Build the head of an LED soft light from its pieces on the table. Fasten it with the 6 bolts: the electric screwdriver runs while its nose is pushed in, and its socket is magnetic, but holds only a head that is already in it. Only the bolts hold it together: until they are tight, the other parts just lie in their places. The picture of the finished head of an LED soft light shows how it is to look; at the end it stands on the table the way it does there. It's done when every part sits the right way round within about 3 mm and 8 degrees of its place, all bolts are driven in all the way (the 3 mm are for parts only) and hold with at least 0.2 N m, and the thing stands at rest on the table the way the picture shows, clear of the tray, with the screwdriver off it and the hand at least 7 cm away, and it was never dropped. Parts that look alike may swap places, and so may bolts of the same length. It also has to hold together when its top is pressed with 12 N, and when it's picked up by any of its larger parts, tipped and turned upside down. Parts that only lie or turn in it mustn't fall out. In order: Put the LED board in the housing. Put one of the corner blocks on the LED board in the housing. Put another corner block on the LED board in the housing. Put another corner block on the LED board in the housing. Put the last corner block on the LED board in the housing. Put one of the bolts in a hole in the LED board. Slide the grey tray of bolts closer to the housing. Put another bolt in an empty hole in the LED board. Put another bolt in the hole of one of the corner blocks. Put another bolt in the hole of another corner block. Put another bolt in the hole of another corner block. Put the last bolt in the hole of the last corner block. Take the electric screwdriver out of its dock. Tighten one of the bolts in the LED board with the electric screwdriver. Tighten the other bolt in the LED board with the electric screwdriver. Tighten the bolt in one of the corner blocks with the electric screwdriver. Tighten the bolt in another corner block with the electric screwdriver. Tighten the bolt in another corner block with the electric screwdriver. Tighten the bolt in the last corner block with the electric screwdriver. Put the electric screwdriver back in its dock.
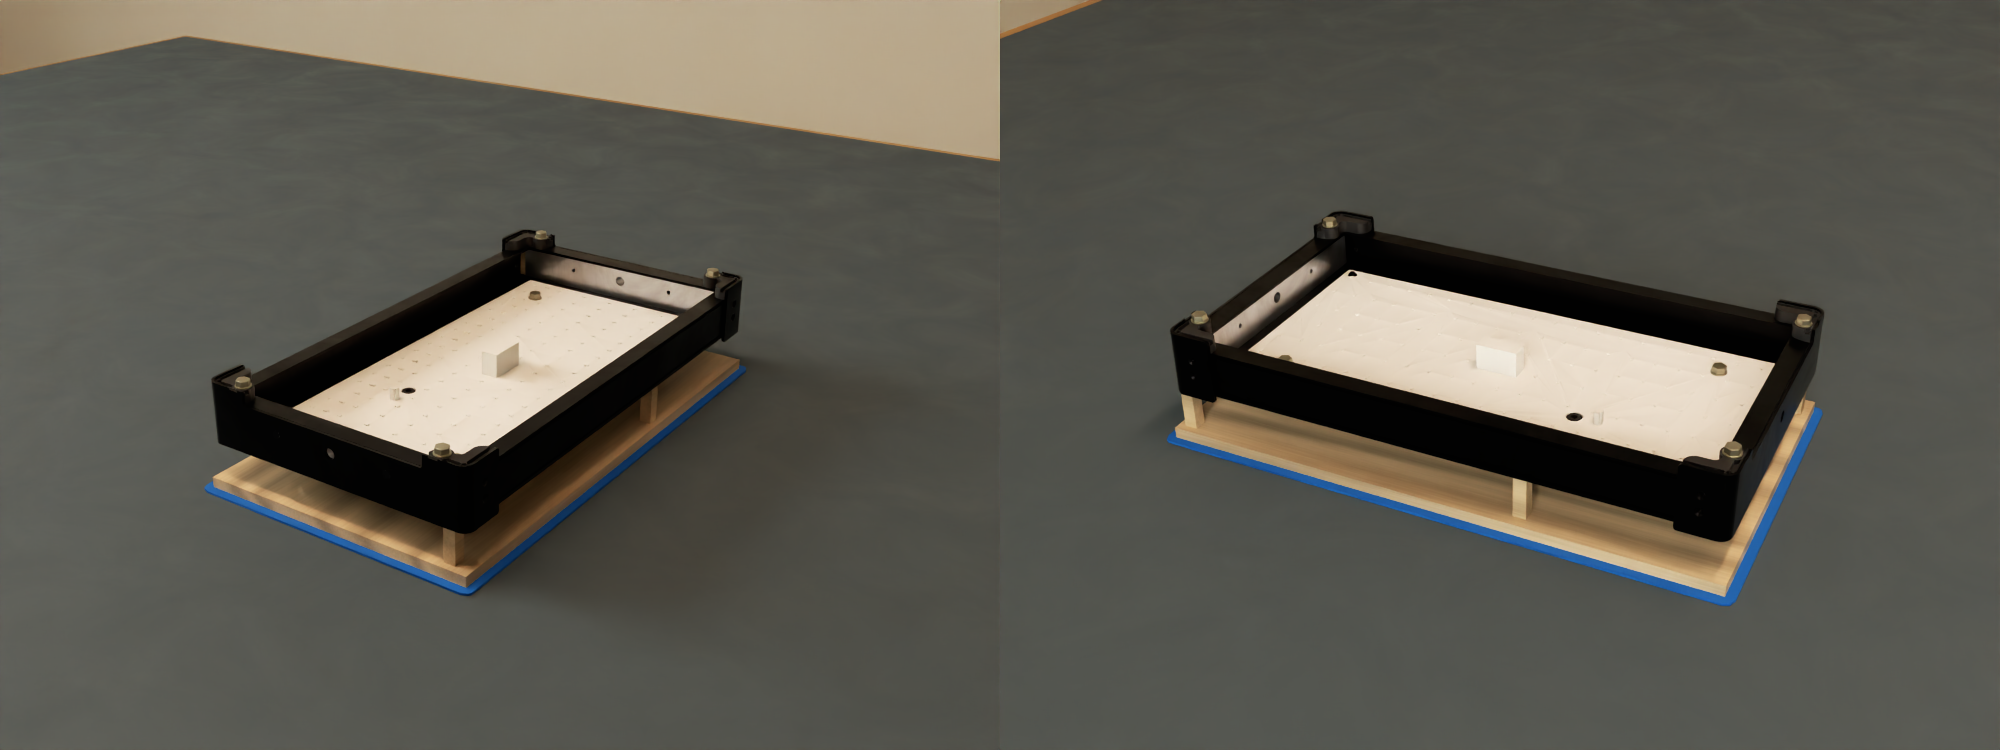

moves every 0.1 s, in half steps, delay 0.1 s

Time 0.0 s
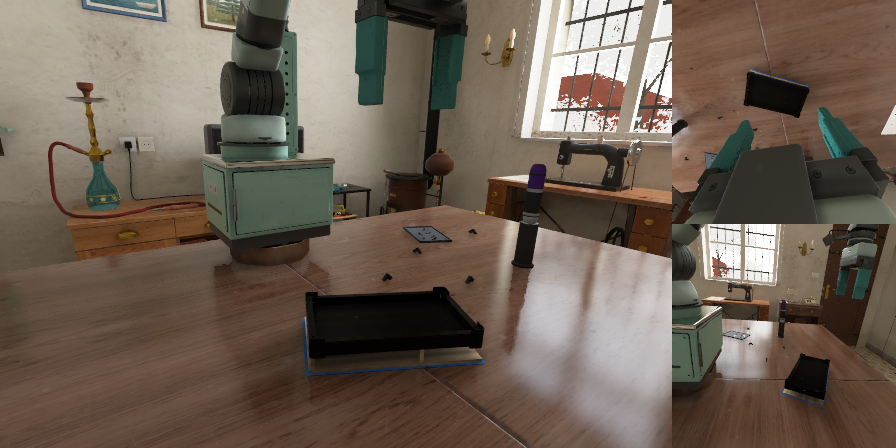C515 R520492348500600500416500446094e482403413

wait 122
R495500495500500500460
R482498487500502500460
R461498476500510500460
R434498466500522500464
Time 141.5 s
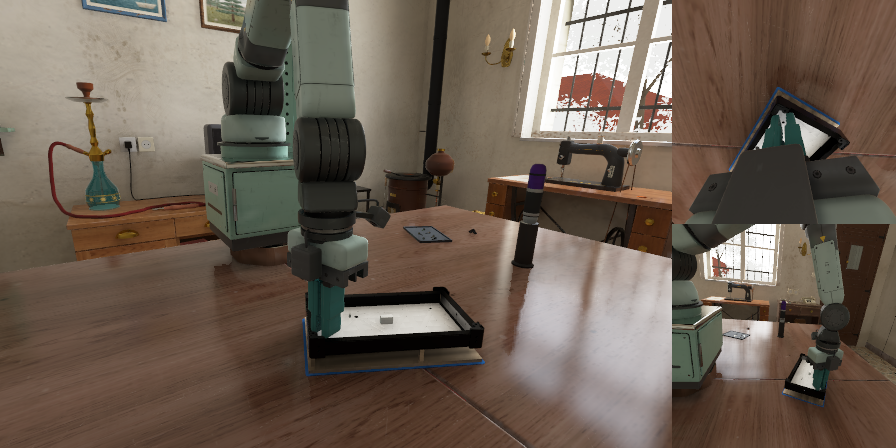C515 R499562353500600501425499566008e489430386

R500484500
R500482500
R500484500
R500490500
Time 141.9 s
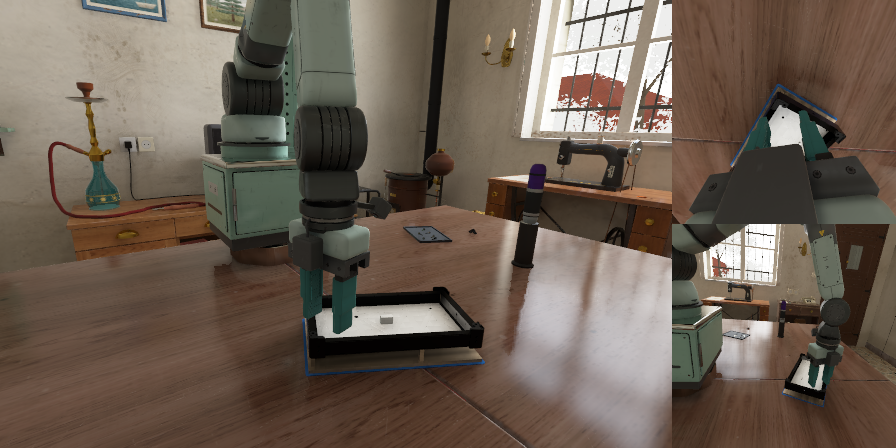C515 R499559353500600501425499566044e489428388

hold
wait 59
R499498506
R501494520500496500500
R506490541500488500500
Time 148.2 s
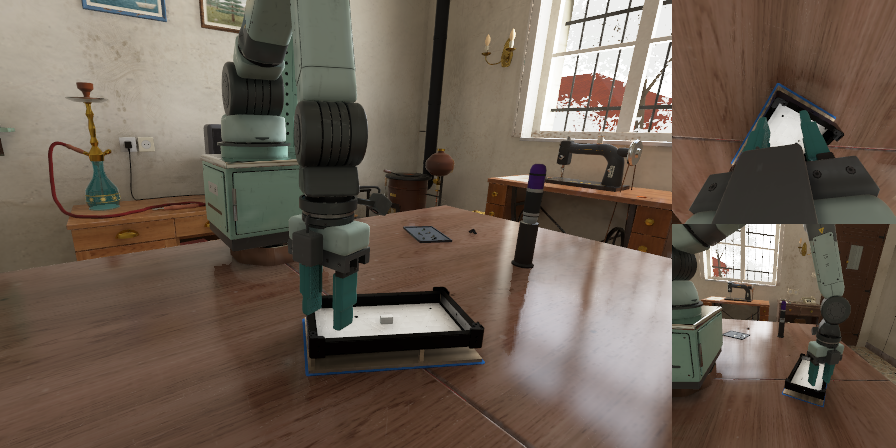C515 R499558354500600501425499566044e488427389

R518484569500470500500
R529482591500452500512
R538486597500444500500
R544490599500444500500
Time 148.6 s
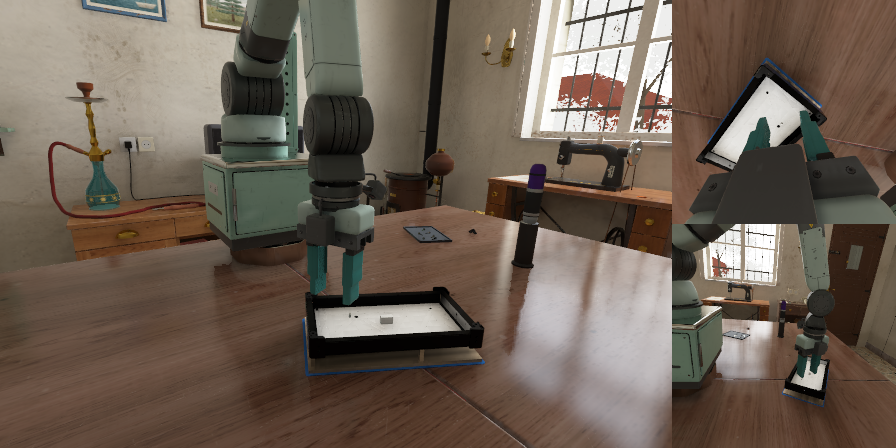C515 R502555367500600501413499550044e490421395

R548492598502446500500
R551494596502448500500
R551494592500448498500
R551494592500450498500
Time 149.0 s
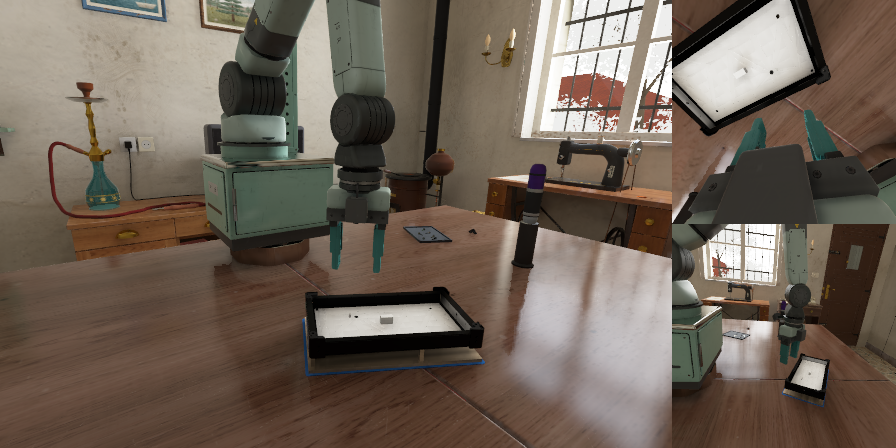C515 R512554388499600501401499512056e498417405

R555496593500452500500
R558498589500452500500
R560498590502452500500
R560498590502452500500
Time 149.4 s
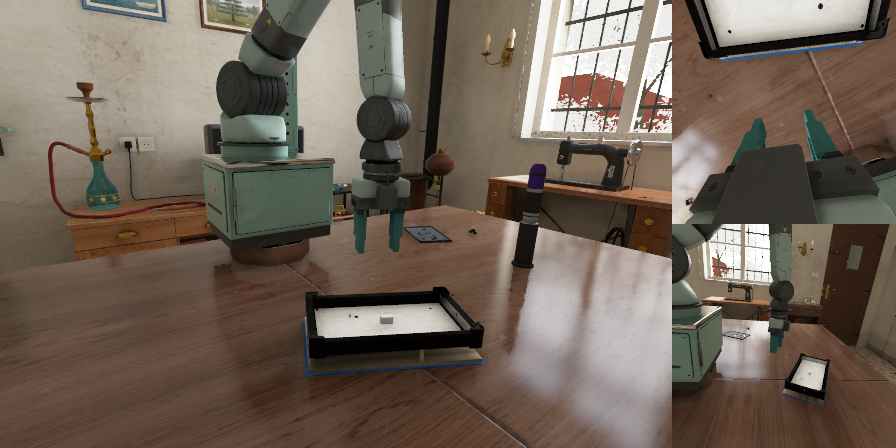C515 R523553407500600500403500476056e508415418

R560498586500454500500
R560500586500454500500
R562500588500454500500
R562502586500454498500
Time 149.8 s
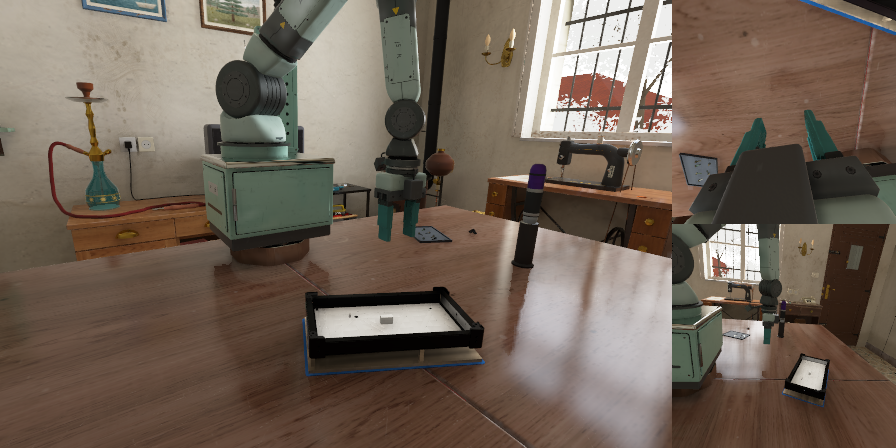C515 R536552426499600500417499444056e516415432

R564502588500454498500
R564504588502454500500
R564504588502454500500
R564502586500454500500
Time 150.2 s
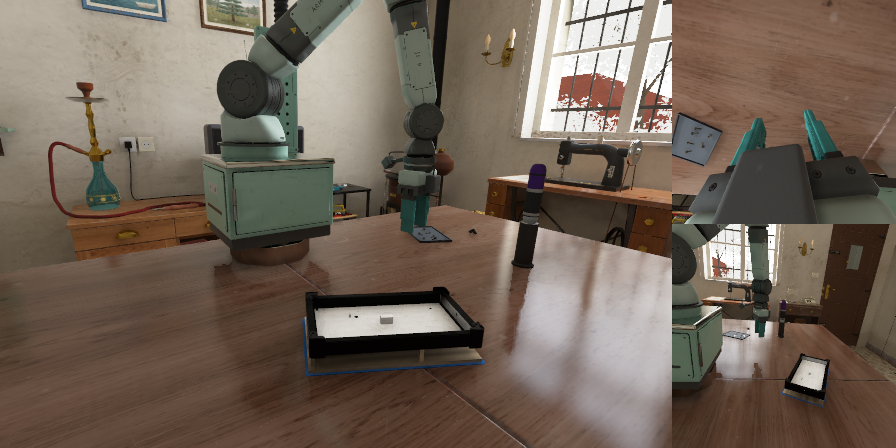C515 R549553445499600500441500419056e522417445

R566504587500454500500e525524538
R567506583500454498500
R567508579500452498500
R569508581500452500500
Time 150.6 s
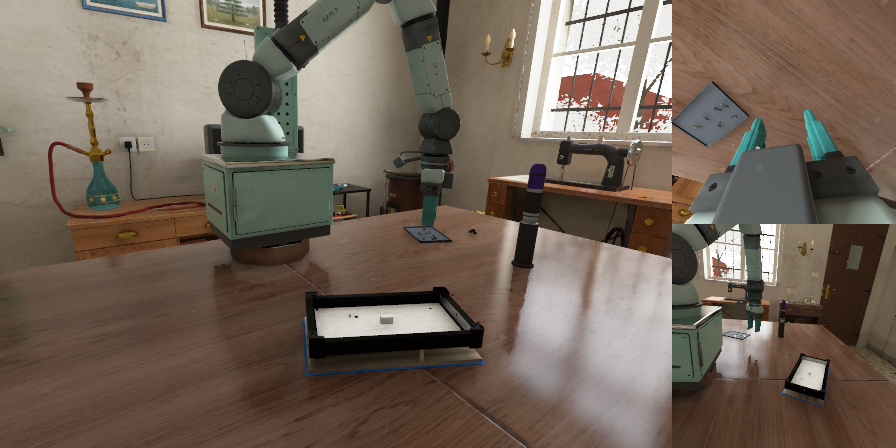C515 R562554463499600500471500404056e527422453

R571508581500452500500
R571510581500450500500
R573512579500448498500
R576512576500448498500
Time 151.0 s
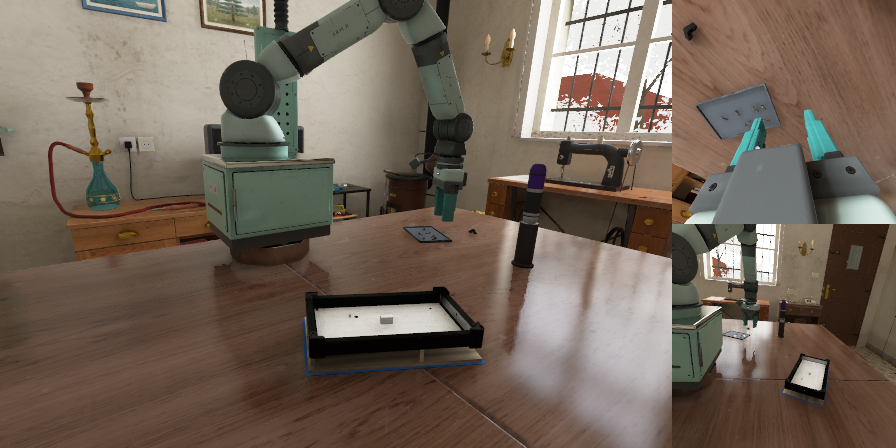C515 R577556480499600499507500400056e534431460

R576514574502448500500
R577518570502446500500
R581522567500444498500
R580526560500448498500
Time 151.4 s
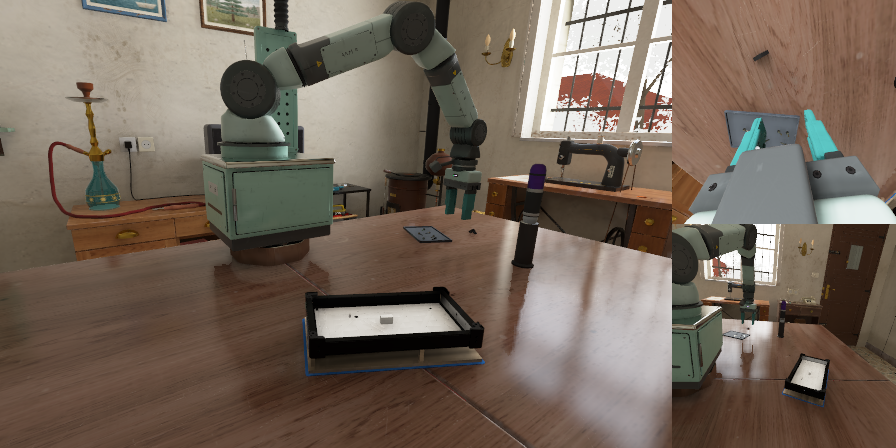C515 R593559496499600500544500410056e541446465

R567526540500466498500
R549526523500482498500
R527524510500492498500
R510520503
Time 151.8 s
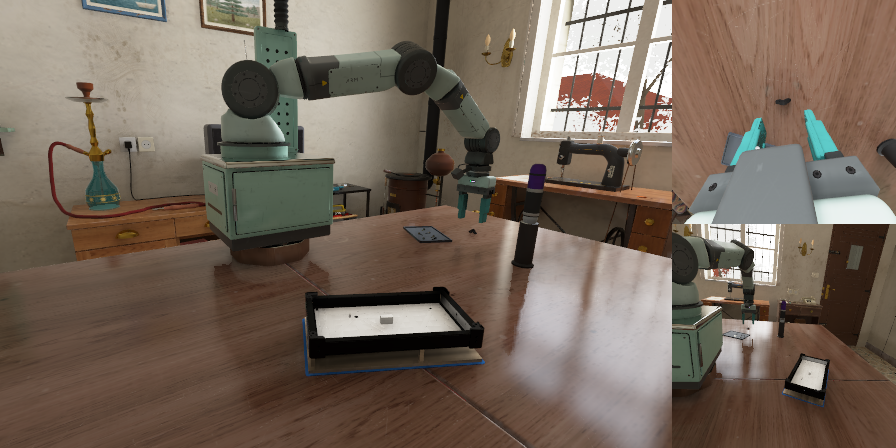C515 R607564506499600499567500425056e545465472

R502510498
hold
hold
R500500500
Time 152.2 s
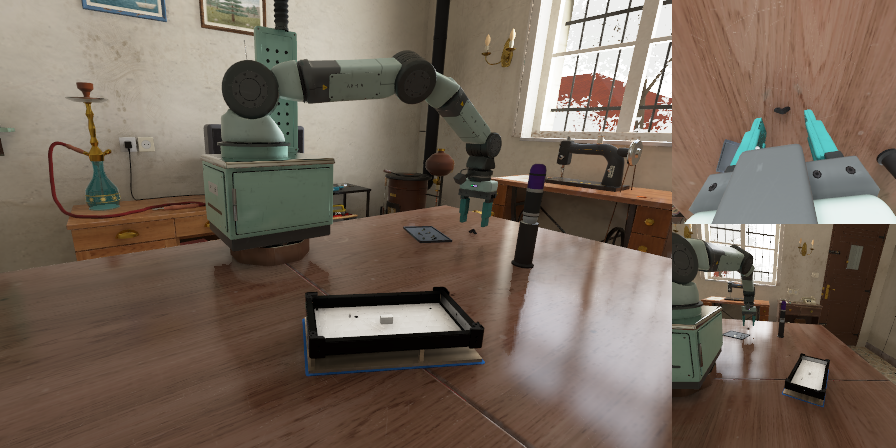C515 R608567506500600500568500426056e545468473

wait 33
R500500500500500500460
R507502507500502500460
R516504516500506500460
R521508521500508500460
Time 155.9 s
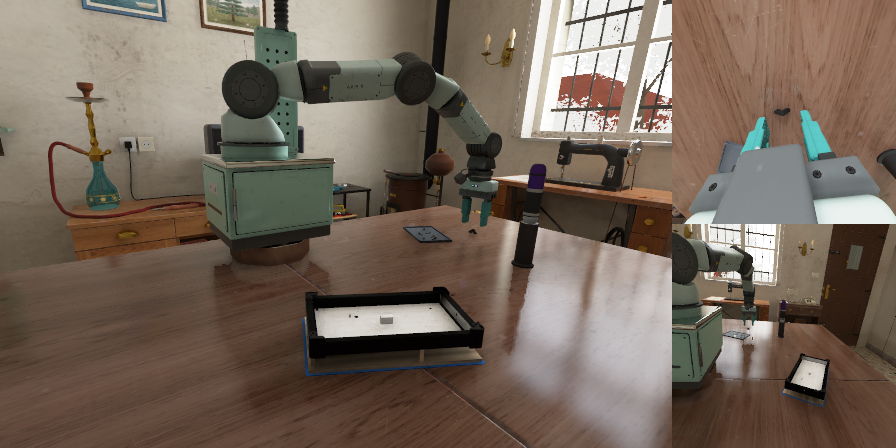C515 R609567507500600500567500426039e545469473

R523508522500508500500
R516510514500506500500
R507514507
R502518500
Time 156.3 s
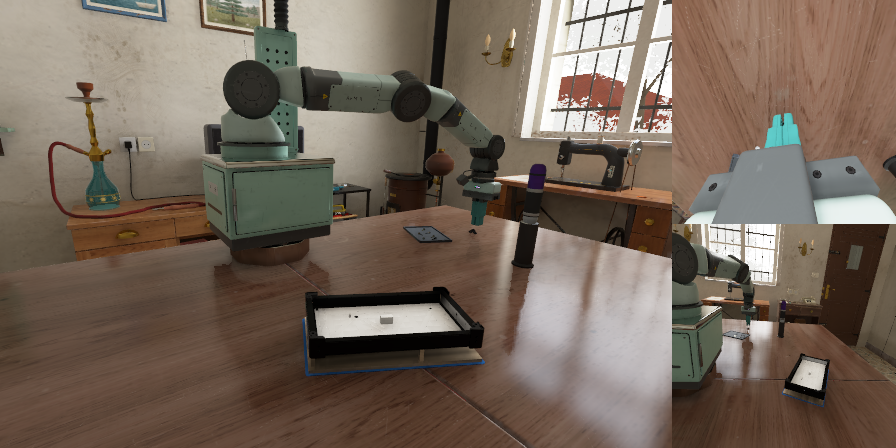C515 R613569511500600500563500422003e545478478

R502518500
R498512498
R493504495
R491498491
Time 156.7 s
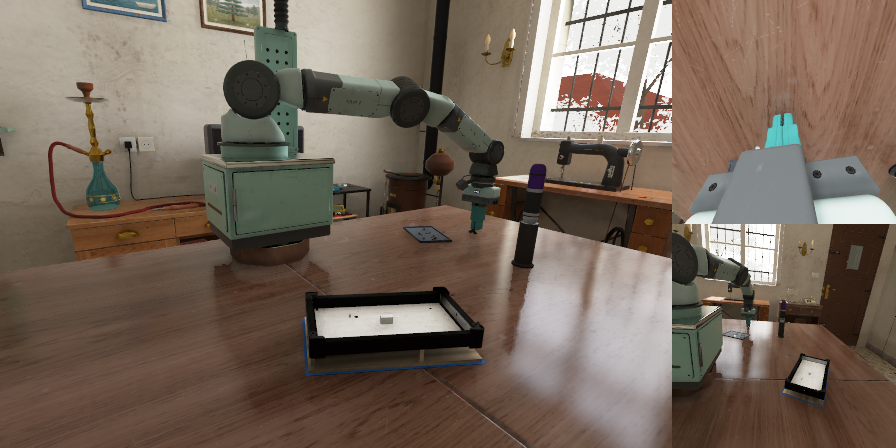C515 R612572510500600500563500422003e544482479

R491500491
R491500493
R491500495500500500540
R492498497500500500540
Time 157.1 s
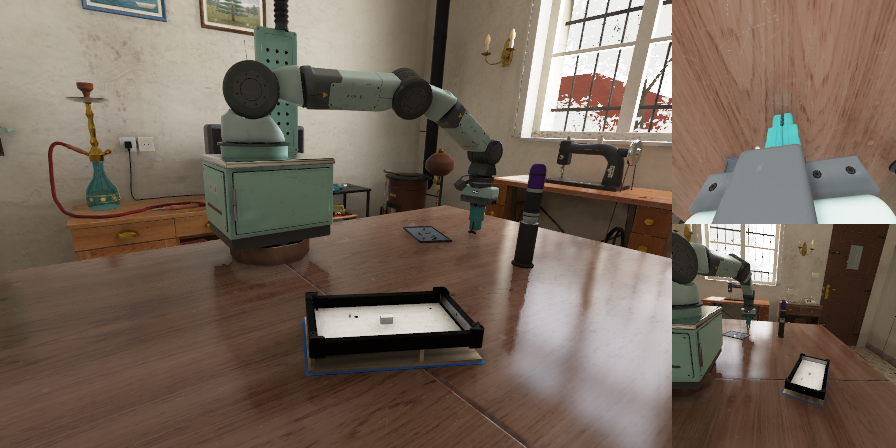C515 R610572509500600500563500422003e545477477

R498496498500500500540
R500496500500500500534
hold
R498500500
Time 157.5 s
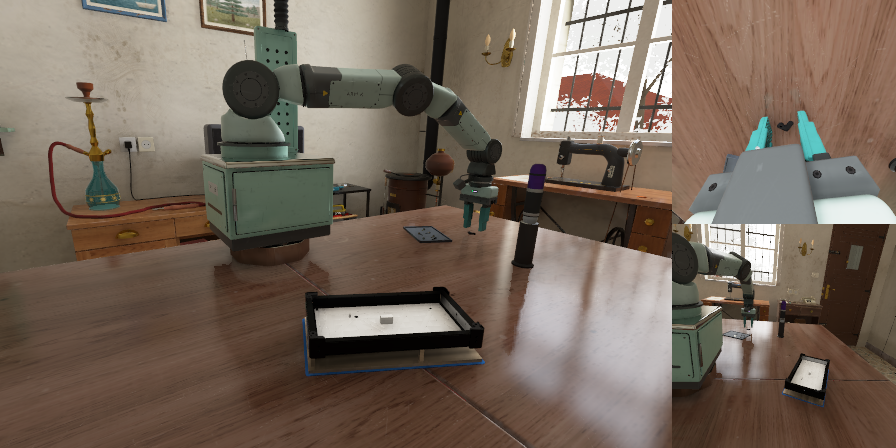C515 R610571508500600500563500422043e545475476

hold
hold
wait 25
R500502500500498500492
R500506502500494500500
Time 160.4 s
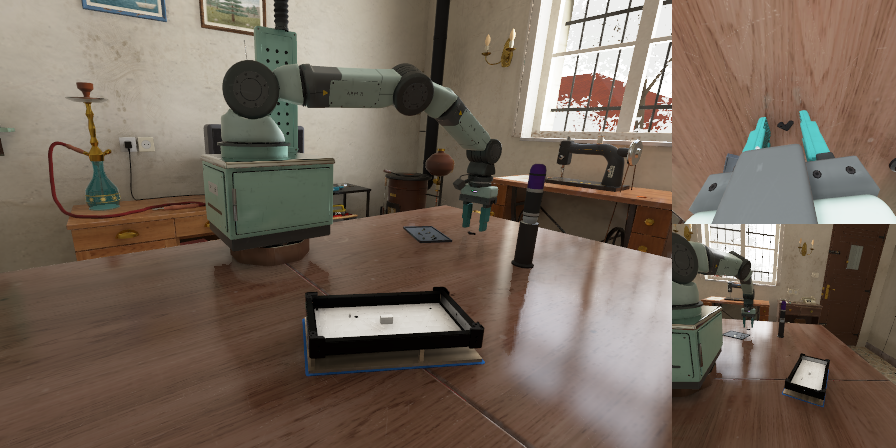C515 R610571508500600500563500422044e545475476

R500508502500490500500
R500510502500490500500
R500510500
R500510500
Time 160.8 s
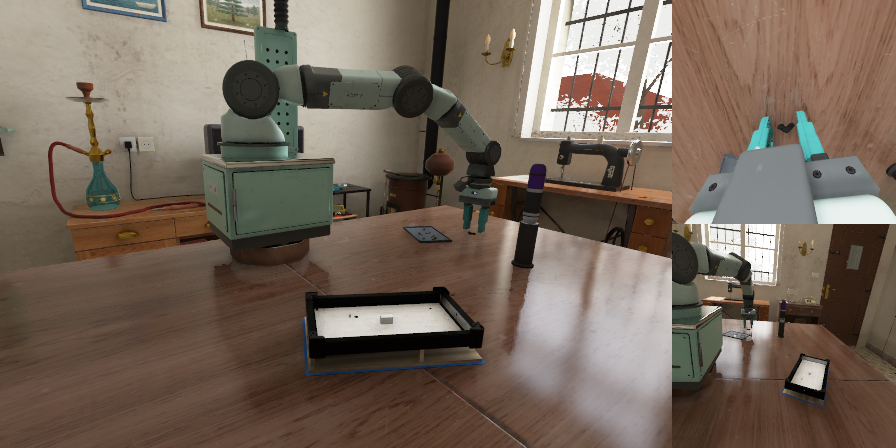C515 R610572508500600500567500426036e545476476

R502508500
R502506500
R500504500
R498504500
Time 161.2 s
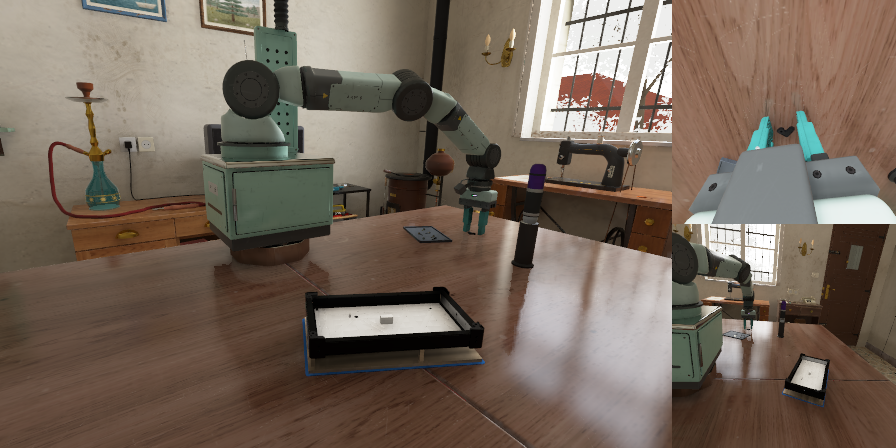C515 R610574509500600500568500426036e545478476

R500504500
R500504500
R500500500
hold
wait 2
